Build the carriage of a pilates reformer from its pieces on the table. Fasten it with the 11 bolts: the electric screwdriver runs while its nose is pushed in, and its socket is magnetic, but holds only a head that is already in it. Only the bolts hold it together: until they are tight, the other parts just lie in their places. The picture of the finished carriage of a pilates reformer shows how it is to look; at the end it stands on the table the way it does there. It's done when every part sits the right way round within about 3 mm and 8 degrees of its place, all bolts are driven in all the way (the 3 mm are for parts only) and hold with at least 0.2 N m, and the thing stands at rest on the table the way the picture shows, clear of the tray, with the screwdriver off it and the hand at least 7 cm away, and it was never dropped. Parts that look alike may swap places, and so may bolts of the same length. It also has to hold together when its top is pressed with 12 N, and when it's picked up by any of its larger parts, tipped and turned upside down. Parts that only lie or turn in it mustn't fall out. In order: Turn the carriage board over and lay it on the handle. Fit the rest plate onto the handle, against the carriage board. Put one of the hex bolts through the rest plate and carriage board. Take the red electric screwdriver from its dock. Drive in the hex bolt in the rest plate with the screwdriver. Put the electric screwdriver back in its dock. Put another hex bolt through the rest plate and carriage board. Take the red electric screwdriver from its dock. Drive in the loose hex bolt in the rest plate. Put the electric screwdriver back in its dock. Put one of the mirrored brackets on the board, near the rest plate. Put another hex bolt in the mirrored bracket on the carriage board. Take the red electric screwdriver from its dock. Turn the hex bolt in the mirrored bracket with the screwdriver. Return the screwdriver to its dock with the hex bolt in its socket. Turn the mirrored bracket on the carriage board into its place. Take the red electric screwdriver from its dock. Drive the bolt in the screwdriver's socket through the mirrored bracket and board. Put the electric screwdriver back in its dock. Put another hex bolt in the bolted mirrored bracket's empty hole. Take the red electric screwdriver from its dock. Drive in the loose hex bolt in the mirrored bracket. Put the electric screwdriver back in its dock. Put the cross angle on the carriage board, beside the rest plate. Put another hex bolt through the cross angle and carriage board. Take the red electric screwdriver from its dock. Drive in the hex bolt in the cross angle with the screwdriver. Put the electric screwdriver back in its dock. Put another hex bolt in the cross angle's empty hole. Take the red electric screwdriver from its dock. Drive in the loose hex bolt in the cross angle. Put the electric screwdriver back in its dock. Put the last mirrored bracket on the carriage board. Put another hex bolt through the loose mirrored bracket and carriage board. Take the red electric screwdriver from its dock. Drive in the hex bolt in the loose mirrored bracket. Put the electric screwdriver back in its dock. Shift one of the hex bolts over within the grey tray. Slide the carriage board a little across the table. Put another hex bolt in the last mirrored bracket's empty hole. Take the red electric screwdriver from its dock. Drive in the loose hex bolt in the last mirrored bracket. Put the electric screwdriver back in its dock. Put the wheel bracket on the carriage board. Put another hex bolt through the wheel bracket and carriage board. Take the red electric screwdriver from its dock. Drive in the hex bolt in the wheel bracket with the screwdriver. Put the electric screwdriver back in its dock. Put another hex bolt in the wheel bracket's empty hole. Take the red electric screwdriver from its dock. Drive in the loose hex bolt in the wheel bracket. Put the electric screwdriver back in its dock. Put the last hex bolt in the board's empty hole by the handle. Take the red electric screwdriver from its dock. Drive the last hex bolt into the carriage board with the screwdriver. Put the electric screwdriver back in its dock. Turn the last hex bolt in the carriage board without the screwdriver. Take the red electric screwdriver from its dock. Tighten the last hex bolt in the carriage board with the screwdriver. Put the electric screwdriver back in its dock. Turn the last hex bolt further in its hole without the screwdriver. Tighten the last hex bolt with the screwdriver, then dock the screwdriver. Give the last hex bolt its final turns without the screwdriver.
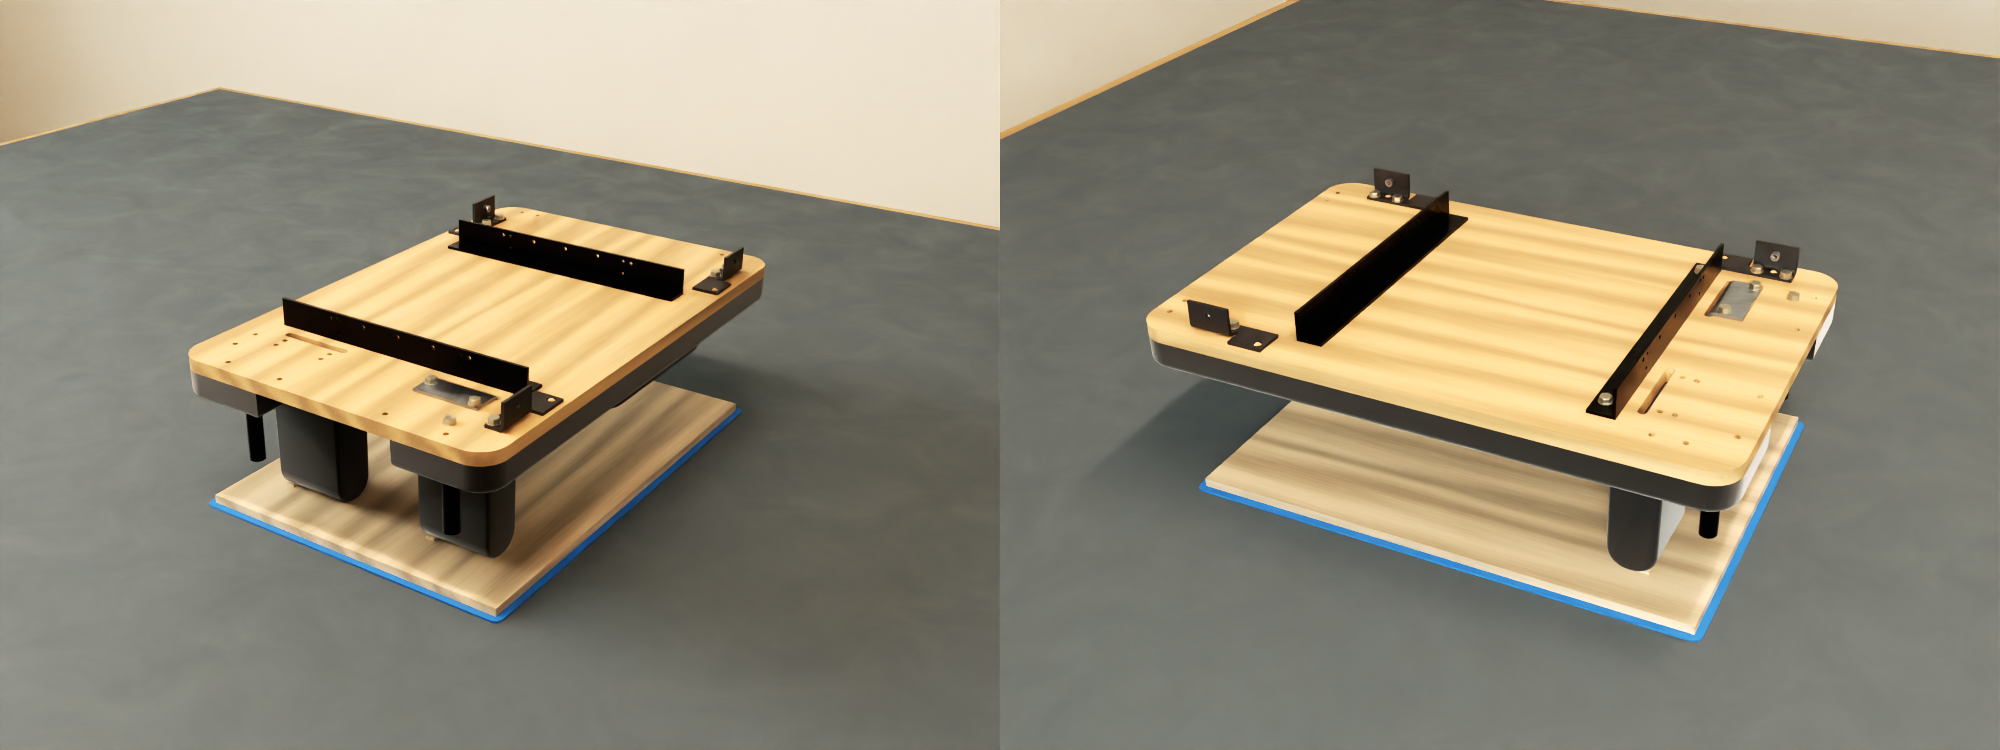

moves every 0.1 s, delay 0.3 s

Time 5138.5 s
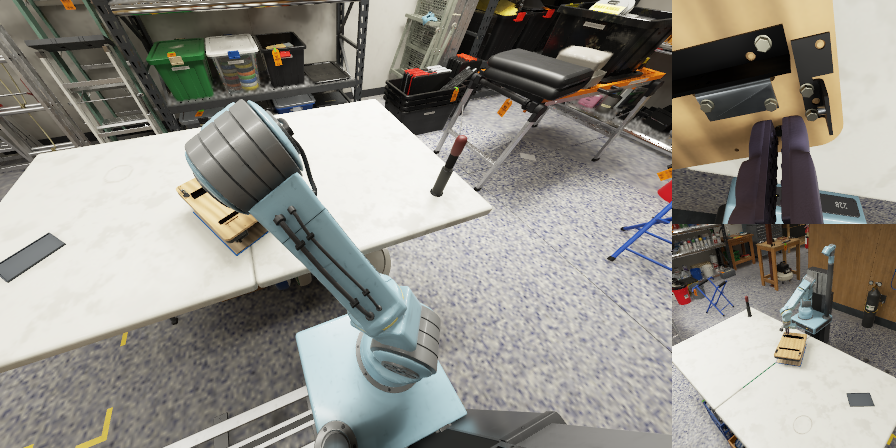C552 R451625370500600500568500573005e477537303

hold
hold
hold
hold
hold
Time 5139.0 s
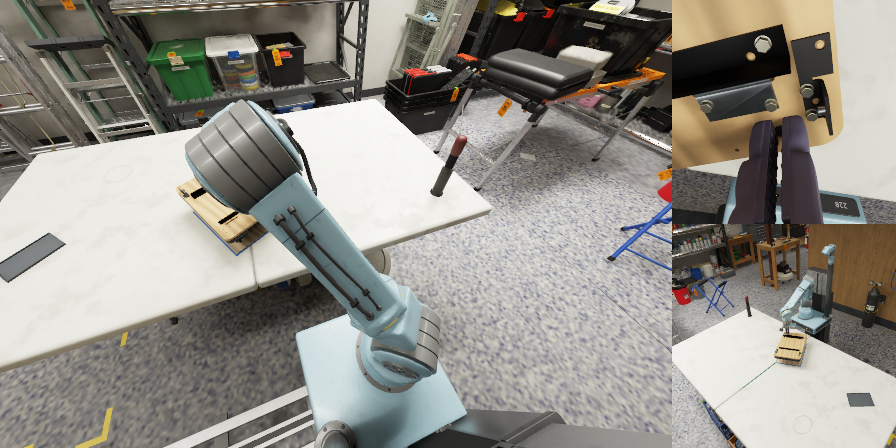C552 R451625370500600500568500573005e477537303

hold
hold
R500504501500500500514
R500502500500500500504
R501499500
